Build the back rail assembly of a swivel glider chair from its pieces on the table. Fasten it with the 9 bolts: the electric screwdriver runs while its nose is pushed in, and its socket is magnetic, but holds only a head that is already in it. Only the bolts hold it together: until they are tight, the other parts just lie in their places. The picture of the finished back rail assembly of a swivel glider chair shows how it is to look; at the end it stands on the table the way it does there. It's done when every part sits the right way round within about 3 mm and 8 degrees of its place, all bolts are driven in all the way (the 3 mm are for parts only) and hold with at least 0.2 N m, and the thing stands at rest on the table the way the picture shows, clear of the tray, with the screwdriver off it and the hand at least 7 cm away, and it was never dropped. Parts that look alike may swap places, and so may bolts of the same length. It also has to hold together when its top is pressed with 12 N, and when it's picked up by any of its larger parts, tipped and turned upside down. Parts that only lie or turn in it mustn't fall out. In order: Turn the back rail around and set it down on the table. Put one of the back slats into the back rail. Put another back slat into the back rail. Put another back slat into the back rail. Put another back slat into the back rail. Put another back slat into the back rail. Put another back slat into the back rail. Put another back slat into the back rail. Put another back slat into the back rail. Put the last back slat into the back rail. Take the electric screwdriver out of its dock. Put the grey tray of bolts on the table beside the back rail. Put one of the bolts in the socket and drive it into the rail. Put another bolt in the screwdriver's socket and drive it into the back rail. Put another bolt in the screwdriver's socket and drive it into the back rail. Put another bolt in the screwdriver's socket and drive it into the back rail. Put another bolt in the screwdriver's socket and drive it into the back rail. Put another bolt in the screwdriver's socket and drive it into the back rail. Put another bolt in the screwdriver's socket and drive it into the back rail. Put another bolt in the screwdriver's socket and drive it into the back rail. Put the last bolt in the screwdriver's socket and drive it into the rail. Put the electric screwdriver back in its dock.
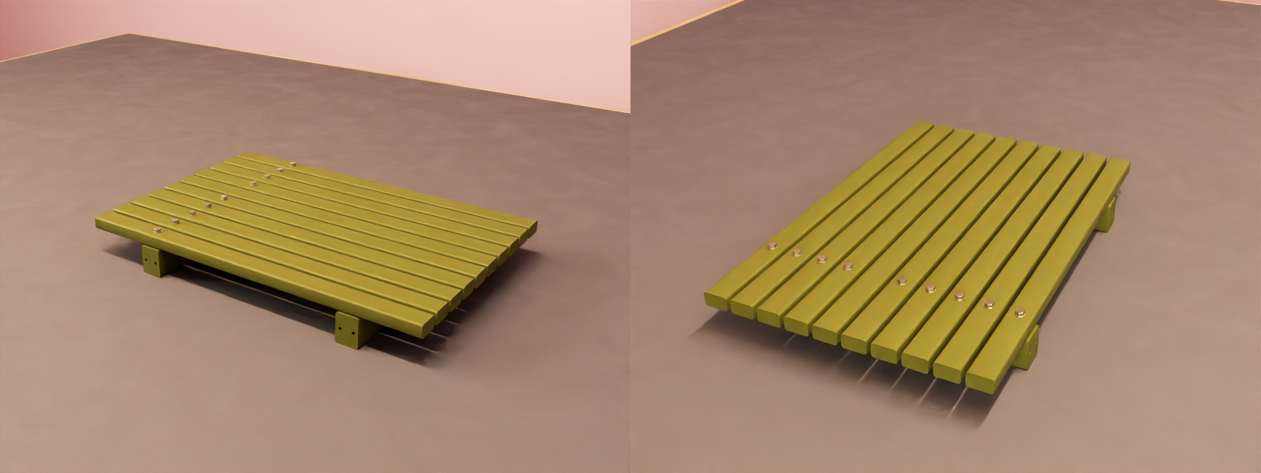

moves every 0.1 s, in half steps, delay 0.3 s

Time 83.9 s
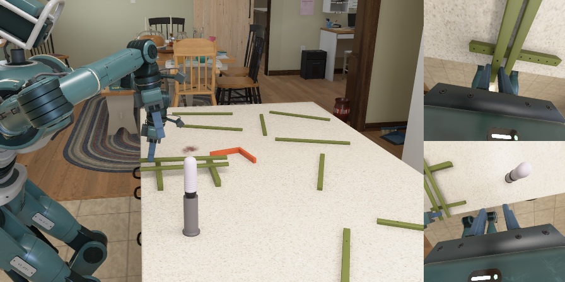C520 R471594517517599503517500402037e424555453 L451644597482598498511500401017e424585663

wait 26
L502502501
L502504499501500498500
L502506499
L502510501
L500512500
L500512500
L500510500
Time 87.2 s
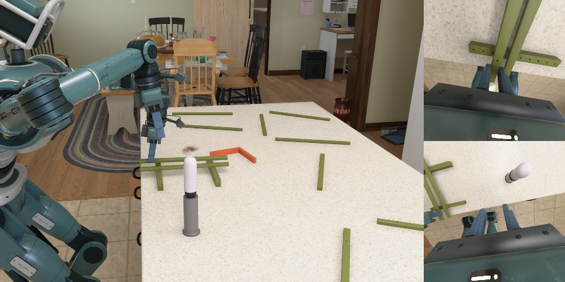C520 R471594517517599503517500402037e424555453 L452645596482598498511500401017e425585663

L501506498501500502500
L501504498
L500504500
L500504500
